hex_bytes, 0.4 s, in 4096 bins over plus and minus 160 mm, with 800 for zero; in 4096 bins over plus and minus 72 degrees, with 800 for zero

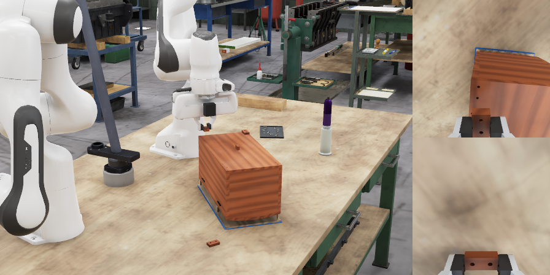R -499 723 1098, 0 100 0, -46 0 89, 30. L -8 545 1752, 0 100 1, 94 0 34, 16. Camera 757, 0 32 95, 100 1 0

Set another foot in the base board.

801800800800800800FE67F97D987D7FC801878FEF
